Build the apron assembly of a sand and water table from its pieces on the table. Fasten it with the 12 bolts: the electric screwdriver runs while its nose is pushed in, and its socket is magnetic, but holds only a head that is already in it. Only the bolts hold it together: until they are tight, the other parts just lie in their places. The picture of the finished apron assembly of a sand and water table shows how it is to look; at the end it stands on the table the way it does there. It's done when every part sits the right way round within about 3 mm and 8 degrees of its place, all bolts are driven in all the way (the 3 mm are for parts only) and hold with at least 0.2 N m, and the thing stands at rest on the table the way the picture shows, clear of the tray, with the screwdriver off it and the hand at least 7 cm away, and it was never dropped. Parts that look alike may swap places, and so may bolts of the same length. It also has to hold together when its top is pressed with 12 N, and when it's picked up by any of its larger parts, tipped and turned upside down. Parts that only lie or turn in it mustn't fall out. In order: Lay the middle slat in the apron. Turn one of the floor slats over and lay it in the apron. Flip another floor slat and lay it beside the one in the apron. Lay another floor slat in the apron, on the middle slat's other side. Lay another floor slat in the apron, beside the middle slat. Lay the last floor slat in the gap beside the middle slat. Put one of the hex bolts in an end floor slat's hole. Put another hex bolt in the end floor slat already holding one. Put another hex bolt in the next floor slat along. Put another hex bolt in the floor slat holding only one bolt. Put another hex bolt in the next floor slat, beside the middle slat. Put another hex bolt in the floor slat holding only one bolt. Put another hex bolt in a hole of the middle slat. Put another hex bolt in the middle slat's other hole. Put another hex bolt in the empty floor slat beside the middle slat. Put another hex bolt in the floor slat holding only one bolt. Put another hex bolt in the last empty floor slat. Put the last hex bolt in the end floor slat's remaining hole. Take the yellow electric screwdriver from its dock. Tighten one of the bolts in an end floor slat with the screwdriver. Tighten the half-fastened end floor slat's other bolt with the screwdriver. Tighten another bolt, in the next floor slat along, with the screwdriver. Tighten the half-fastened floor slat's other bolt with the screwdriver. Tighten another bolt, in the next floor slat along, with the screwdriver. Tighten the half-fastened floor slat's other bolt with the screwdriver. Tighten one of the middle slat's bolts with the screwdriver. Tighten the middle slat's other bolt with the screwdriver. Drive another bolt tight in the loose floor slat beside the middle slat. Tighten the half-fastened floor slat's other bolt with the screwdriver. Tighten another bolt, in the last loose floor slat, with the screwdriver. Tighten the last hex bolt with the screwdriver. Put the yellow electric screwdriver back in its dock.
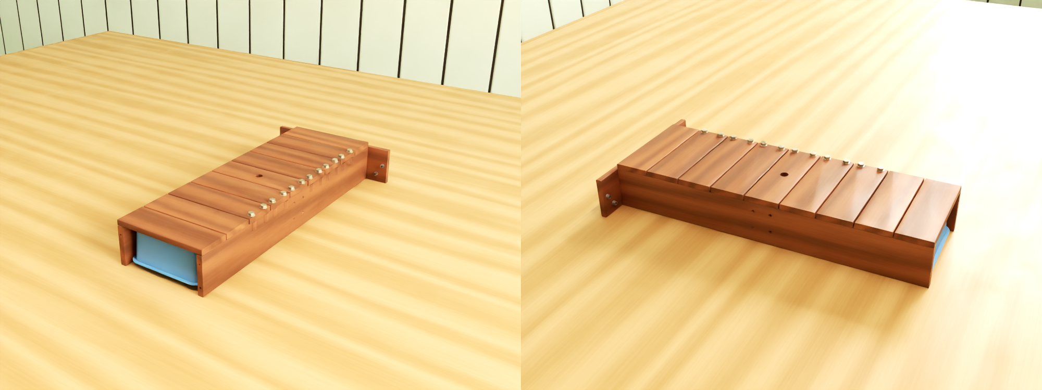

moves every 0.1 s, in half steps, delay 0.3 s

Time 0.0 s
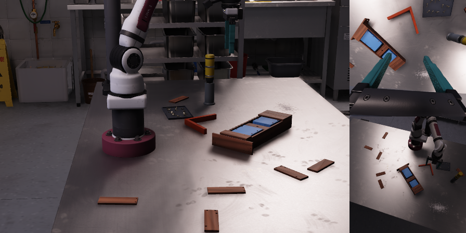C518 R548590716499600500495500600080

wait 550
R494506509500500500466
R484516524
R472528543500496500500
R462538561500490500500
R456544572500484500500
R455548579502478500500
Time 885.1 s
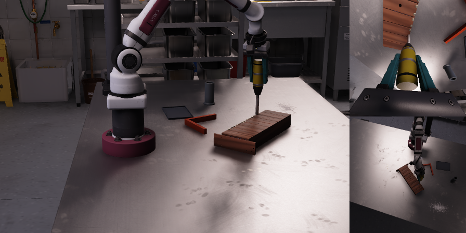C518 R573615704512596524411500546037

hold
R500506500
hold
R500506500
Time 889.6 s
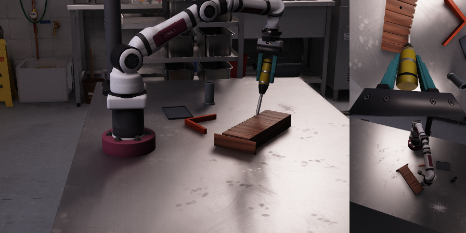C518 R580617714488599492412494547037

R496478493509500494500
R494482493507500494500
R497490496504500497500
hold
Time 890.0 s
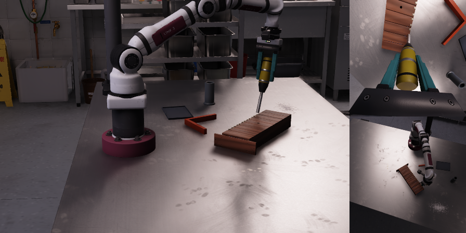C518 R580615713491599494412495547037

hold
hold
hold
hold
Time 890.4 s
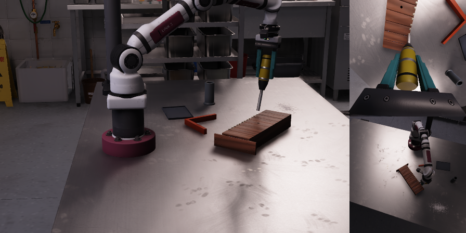C518 R580613712493600498412495547037

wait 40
R498492500
R497474505
R490454512502500500500
R478438533504502497500
R464432554505504495500
R452440573507506493500
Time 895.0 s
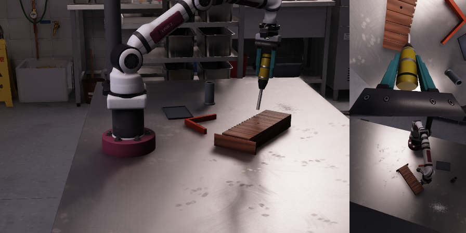C518 R579611713493600498412495547037

R444454587511508492500
R442466596512508491500
R443474598512508491500
R443482598512508491500
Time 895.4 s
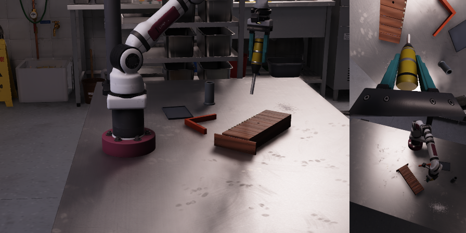C518 R573599723497600501413497549037

R443486598512508491500
R443488598512508491500
R443490598512508491500
R442496596512506491500
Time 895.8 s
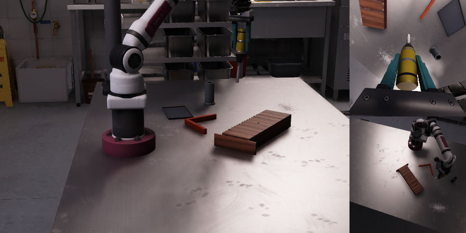C518 R561594742504600509416499554037

R442502596512506491500
R446510595511506494500
R453518587507504494500
R466532564505502497500
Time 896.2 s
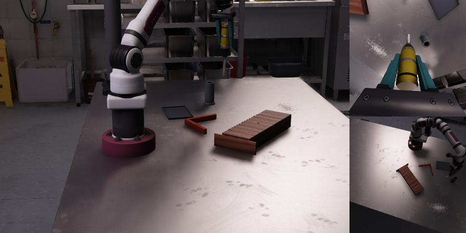C518 R549592762511598516419500558037

R479546539
R491554516
R496558503
R498556498
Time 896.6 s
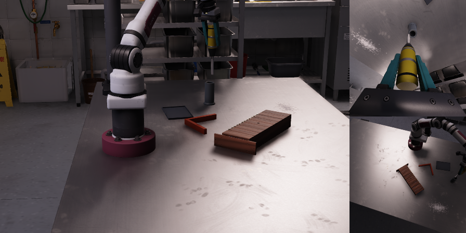C518 R539597778516597520421500561037

R498552498
R498550500
R500550500
R500550500
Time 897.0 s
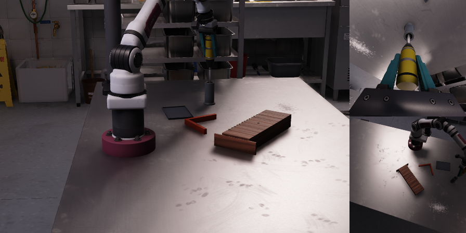C518 R537608781516596522421500561037

R500548500
R500538500
R500526498
R500510498
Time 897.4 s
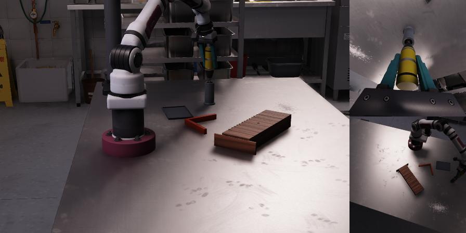C518 R537619781516596521420500561037

hold
hold
hold
hold
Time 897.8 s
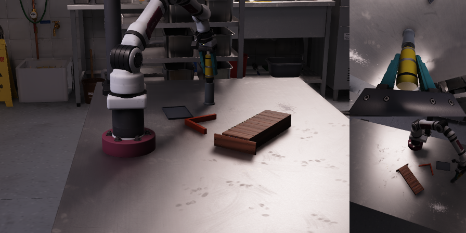C518 R537625781516596522420500561037

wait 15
R500502500500500500519
hold
hold
hold
hold
hold
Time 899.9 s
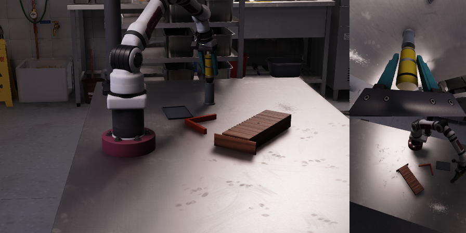C518 R537625781516596522420499561051

R500490500
R502472500
R502448500
R500428500
R498418500
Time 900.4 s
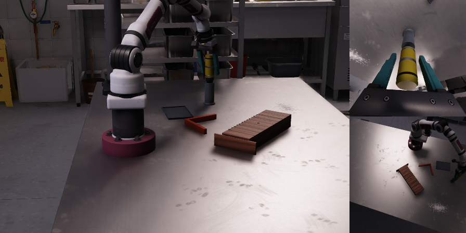C518 R537624781516596522420499561056

R498412500
R498422500
R498438502
R500462502
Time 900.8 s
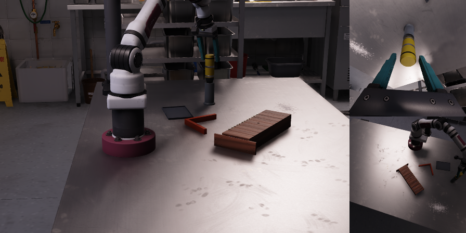C518 R537609781516596522420499561056

R500482500
hold
hold
hold
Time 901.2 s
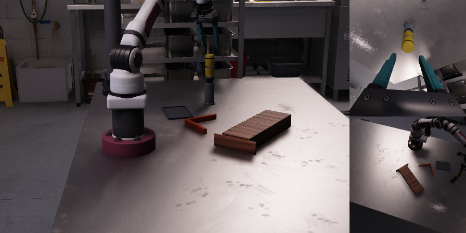C518 R537598781516596522421499561056

hold
hold
hold
hold
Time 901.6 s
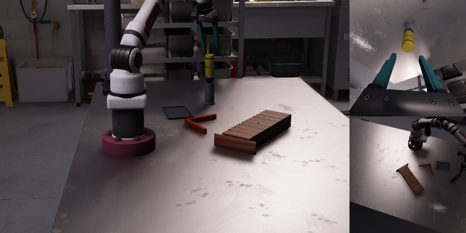C518 R537598781516596522421499561056

hold
hold
hold
hold
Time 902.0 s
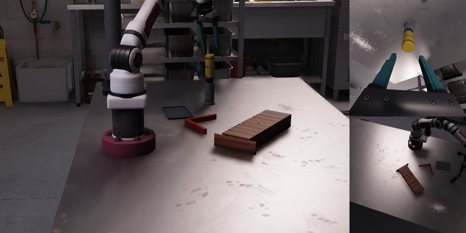C518 R537598781516596522421499561056

done
